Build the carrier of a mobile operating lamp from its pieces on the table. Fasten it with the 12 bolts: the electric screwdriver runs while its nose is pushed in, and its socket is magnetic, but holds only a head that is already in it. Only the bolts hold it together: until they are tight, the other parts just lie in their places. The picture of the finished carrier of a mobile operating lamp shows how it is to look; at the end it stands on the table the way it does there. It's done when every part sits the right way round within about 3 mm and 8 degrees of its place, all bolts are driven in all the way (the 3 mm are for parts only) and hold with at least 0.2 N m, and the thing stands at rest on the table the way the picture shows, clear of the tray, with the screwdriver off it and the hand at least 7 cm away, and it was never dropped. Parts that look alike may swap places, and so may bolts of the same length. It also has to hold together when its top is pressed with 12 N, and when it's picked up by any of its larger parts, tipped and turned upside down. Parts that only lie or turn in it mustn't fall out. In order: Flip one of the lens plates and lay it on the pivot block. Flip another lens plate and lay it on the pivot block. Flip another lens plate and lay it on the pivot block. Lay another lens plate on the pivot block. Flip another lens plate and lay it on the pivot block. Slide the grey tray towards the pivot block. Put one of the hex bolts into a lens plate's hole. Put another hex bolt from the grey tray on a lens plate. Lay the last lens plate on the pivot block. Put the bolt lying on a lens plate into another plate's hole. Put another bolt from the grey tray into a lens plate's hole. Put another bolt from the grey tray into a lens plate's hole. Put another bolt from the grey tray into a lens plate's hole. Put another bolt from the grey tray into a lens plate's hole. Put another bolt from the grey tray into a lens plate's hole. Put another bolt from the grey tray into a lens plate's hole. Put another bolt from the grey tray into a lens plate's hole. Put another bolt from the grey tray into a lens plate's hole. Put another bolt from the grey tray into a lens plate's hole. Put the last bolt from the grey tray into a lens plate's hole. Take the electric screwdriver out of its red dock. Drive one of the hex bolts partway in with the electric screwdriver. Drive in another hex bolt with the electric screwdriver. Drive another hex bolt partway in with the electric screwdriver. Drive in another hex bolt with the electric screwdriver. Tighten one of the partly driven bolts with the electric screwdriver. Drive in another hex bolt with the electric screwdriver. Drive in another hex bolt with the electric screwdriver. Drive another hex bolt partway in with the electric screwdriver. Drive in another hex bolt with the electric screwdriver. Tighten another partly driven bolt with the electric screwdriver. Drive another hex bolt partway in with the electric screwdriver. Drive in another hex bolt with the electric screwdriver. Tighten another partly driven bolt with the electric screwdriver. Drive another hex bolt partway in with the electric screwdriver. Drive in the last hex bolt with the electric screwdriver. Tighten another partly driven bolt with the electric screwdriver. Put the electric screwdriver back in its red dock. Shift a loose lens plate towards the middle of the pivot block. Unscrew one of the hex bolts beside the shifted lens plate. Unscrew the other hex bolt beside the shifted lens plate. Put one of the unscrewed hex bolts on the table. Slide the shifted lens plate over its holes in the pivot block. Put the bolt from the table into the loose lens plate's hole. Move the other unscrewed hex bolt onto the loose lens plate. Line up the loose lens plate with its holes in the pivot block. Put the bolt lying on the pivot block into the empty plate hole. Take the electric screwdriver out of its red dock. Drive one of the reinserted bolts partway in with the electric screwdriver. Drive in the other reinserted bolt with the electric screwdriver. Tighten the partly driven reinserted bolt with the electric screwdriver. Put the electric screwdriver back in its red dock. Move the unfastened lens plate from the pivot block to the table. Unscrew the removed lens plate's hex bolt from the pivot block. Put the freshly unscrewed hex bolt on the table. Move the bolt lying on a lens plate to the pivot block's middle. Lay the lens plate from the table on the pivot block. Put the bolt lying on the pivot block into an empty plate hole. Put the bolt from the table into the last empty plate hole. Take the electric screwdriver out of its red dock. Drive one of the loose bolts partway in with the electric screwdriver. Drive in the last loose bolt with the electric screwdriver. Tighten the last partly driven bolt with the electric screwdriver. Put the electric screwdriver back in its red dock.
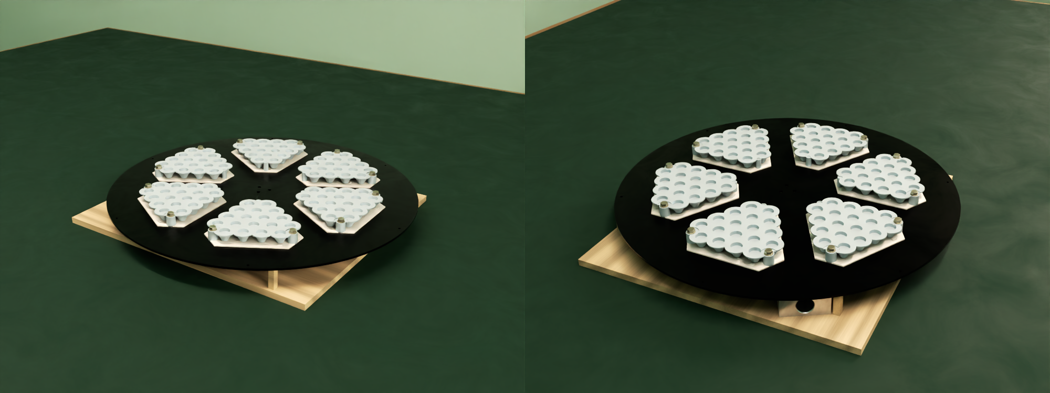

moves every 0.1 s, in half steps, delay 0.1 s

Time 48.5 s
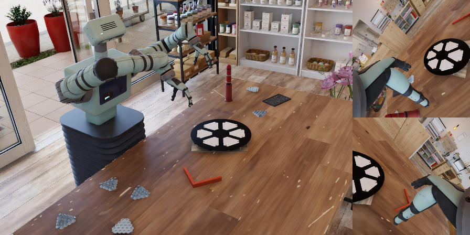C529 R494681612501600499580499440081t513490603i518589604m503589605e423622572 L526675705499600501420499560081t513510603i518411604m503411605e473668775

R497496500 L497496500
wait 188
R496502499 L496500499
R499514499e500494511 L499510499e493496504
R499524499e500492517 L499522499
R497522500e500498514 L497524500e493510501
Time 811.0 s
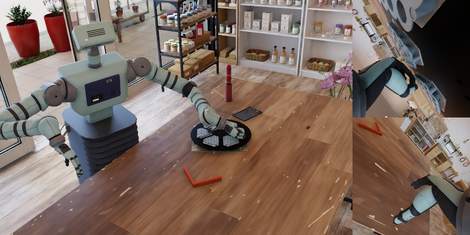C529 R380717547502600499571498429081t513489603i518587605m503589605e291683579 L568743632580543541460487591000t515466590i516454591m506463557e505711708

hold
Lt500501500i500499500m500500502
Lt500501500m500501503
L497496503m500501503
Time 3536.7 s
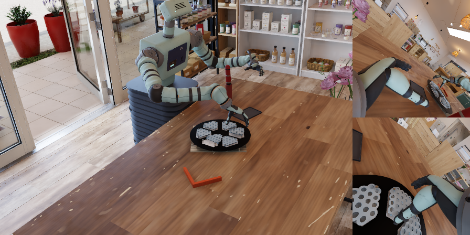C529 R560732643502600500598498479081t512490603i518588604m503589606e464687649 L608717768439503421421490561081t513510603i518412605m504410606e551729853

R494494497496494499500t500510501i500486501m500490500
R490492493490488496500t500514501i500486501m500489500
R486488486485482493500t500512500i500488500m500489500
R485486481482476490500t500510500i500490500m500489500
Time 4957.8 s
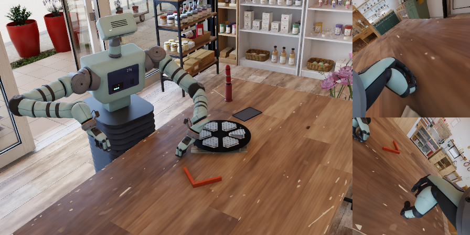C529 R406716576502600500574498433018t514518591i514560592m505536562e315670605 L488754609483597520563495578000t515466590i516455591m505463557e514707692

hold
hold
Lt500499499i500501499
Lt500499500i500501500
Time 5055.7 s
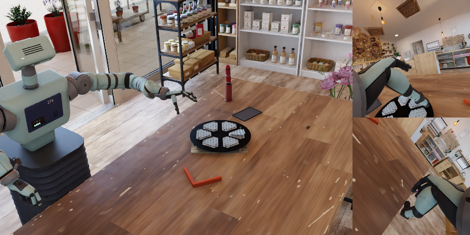C529 R356716495502600500589498453018t514518591i514560592m505536562e261670499 L499692624549560436416551484081t513510603i518413605m503411605e421695710

L487478501465494510500
L486478503465494510500
L487476501465494510500
L489474500465494510500
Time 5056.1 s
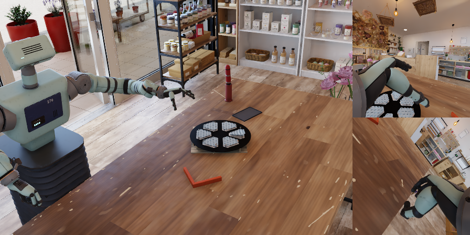C529 R356716495502600500589498453018t514518591i514560592m505536562e261670499 L496687624548544424413538467081t513510603i518413605m503411605e418703708

L489476500466494508500
L490476501467494510500e495534480
L490474501466494511500
L487474501465494510500
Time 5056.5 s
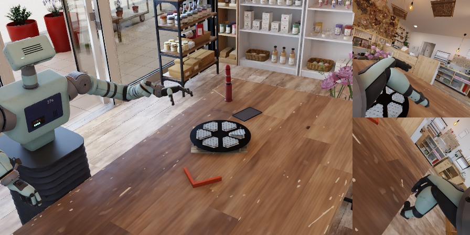C529 R356716495502600500589498453018t514518591i514560592m505536562e261670499 L494682624549527417413520456081t513510603i518413605m503411605e417711703

L487476501466494508500
L486478500466494508500e493534467
L486478500466494508500
L489482500472496508500
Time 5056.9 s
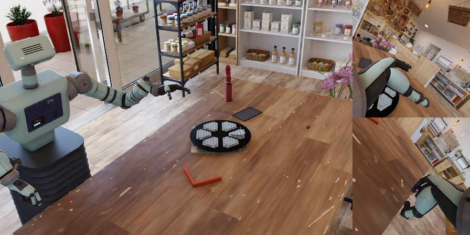C529 R356716495502600500589498453018t514518591i514560592m505536562e261670499 L491678623551507415414501449081t513510603i518413605m503411605e415719696

L493488499480498505500
L497492500489498503500
hold
hold
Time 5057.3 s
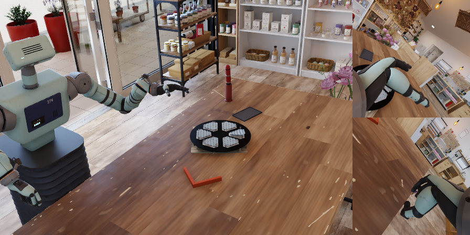C529 R356716495502600500589498453018t514518591i514560592m505536562e261670499 L491676623552500415415494448081t513510603i518413605m503411605e415722692

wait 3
B500502500
B499506500
L499498504 B497513500
B496520499
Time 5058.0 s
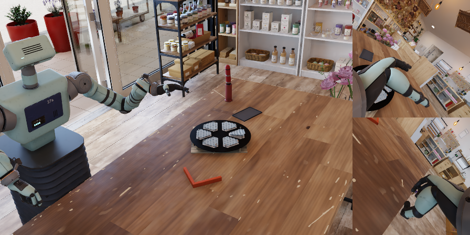C529 R356717496502600501589498453018t514518591i514560592m505536562e262670502 L491676624552501415415494448081t513510603i518413605m503411605e416722695

B494526499
B493532499
B492539499
B491544499
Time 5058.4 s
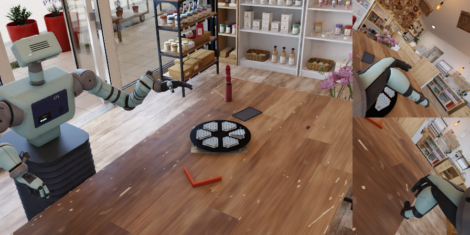C529 R362716508502600500588498453018t514518591i514560592m505536562e268670515 L497676636552501415415494448081t513510603i518413605m503411605e423722708

B490549499
B489554499
B487558498
B487561498
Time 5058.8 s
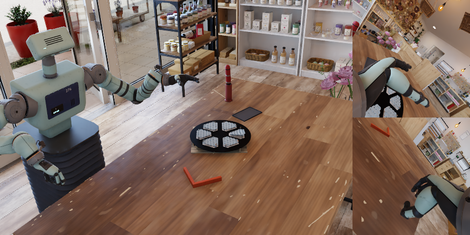C529 R372716528502600500588498453018t514518591i514560592m505536562e278670537 L507676656552501414415494448081t513510603i518413605m503411605e433722729

B487565499
B486567499
B485568498
B486569498
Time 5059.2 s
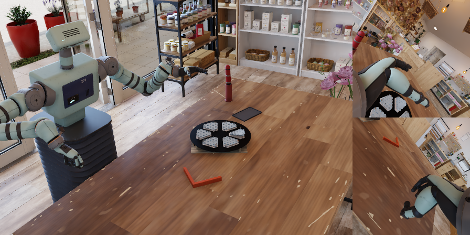C529 R385716555502600500588498452018t514518591i514560592m505536562e291670564 L521676682551501414414494449081t513510603i518413605m503411605e447722755

B486569498
B485568498
B486567498
B487566498
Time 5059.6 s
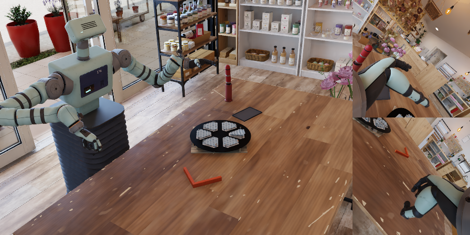C529 R398716583502600500588498452018t514518591i514560592m505536562e304670592 L535677709551501414414494449081t513510603i518413605m503411605e462722782

B487563499
B487559499
B488556498
B489552498
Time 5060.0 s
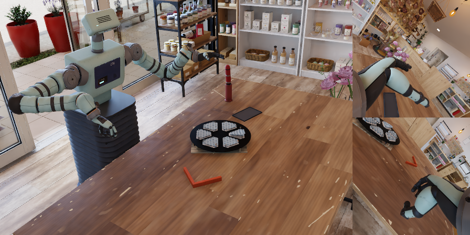C529 R410716608502600500587498451018t514518591i514560592m505536562e316670617 L548677733550501414414494450081t513510603i518413605m503411605e475722806

B490546499
L497496497 B492541499
B493535499
B494529499
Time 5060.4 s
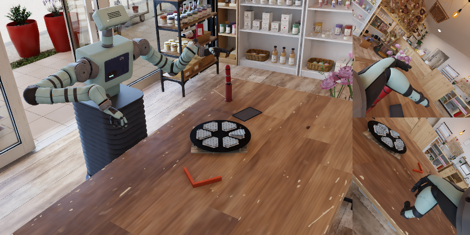C529 R419716626502600500587498451018t514518591i514560592m505536562e325670634 L557676751550500413414494450081t513510603i518413605m503411605e484722823

B495523500
B496516500
B498509500
hold
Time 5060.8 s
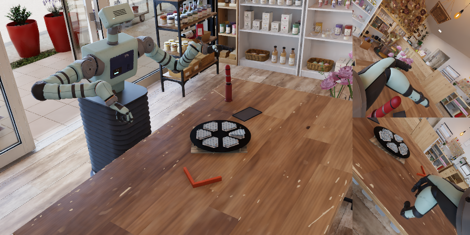C529 R423716635502600500587498451018t514518591i514560592m505536562e328670641 L562677759550500413414494450081t513510603i518413605m503411605e488722830

hold
hold
hold
hold
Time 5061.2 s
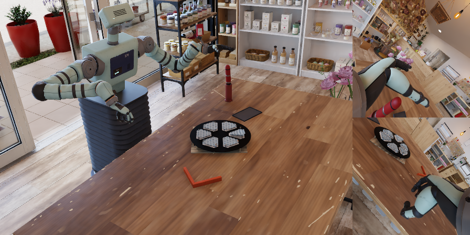C529 R423717634502600500587498451018t514518591i514560592m505536562e328670641 L562676758550501413414494450081t513510603i518413605m503411605e488722830

hold
hold
hold
hold
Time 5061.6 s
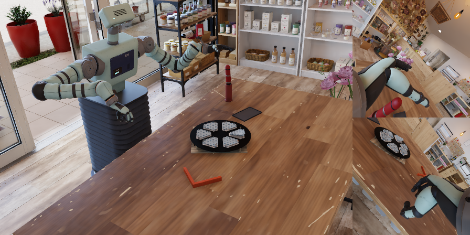C529 R423716634502600500587498451018t514518591i514560592m505536562e328670641 L562676759550501413414494450081t513510603i518413605m503411605e488722830

hold
hold
L497500503
L497510503
L494522506
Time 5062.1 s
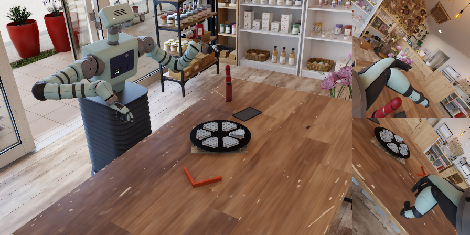C529 R423716634502600500587498451018t514518591i514560592m505536562e328670641 L561677759550500413414494450081t513510603i518413605m503411605e487723830

L493544510500498500500
L491562511e455530508
L490574513500498500500
L489580514500498500500e442534506
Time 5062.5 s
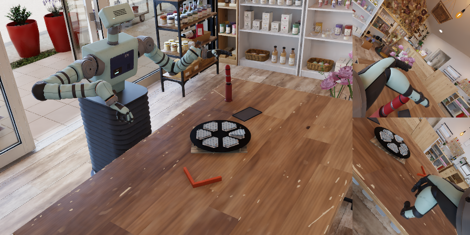C529 R423716634502600500587498451018t514518591i514560592m505536562e328670641 L560689760551501414414494449081t513510603i518413605m503411605e477729832

L489582514500498500500
L489582514500496500500e442530501
L490584515
L490578515
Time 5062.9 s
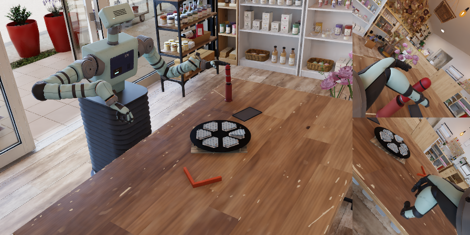C529 R423716634502600500587498451018t514518591i514560592m505536562e328670641 L558708763553501415415494447081t513510603i518413605m503411605e464736832

L493556513500498500500
L496532507
L497514503
hold
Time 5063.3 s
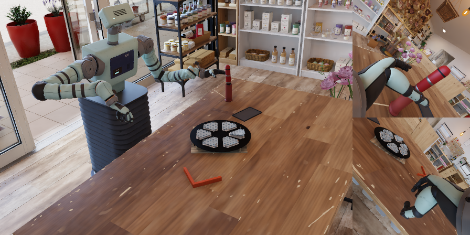C529 R423716634502600500587498451018t514518591i514560592m505536562e328670641 L557719765554501416416494446081t513510603i518413605m503411605e457739830

L500498503
hold
hold
hold
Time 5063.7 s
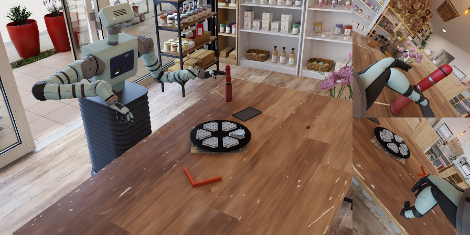C529 R423716634502600500587498451018t514518591i514560592m505536562e328670641 L557719765554501416416494446081t513510603i518413605m503411605e457739830

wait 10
L501496496
L507494487
L516494473e526500478
L524494462
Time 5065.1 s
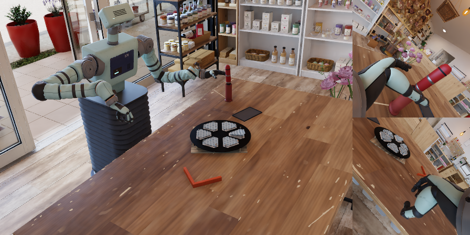C529 R423716634502600500587498451018t514518591i514560592m505536562e328670641 L558719763554501416416494446081t513510603i518413605m503411605e460739828

L527494459
L527496456499500501500
L526496458
L523496463
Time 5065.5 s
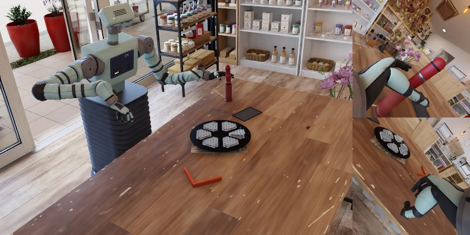C529 R423716634502600500587498451018t514518591i514560592m505536562e328670641 L565718753553500415416493447081t513510603i518413605m503411605e467739818

L519498470e523498472
L514496478
L513496482
L514498480
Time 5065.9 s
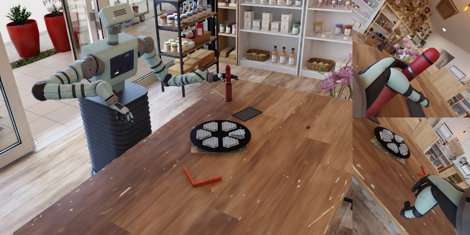C529 R423716634502600500587498451018t514518591i514560592m505536562e328670641 L569718747554500416416493447081t513510603i518413605m503411605e471739812

L513496482
L507496487
L504496493
hold
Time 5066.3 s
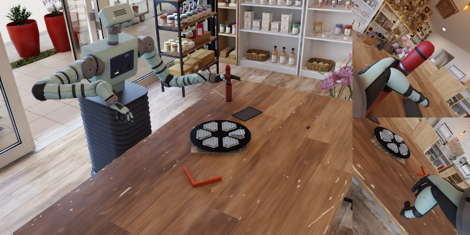C529 R423716634502600500587498451018t514518591i514560592m505536562e328670641 L571718743553500415416493447081t513510603i518413605m503411605e473739809

hold
hold
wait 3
Lt501498501i500506501m500502500
Lt506483503i500533498m500521499
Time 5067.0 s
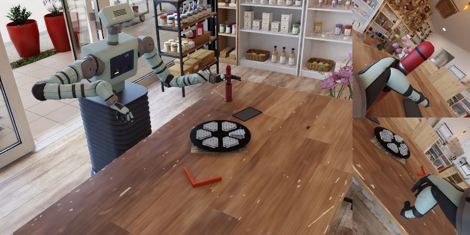C529 R423716634502600500587498451018t514518591i514560592m505536562e328670641 L572718743553501416416493447081t513510603i518414605m503411605e473739809

Lt511463500i500552478m501548481
Lt513446488i500545452m501552458
Lt510454484i500520451m500534455
Lt506470484i500500469m500511467
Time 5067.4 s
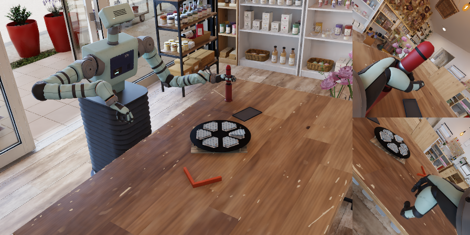C529 R423716634502600500587498451018t514518591i514560592m505536562e328670641 L572718743553500415416493447000t527461598i518469566m504466570e473739809

Lt502486489i500496487
Lt501495494i500494490m501499490
Lt500496494i500494490m500498489
Lt500497498i500493489
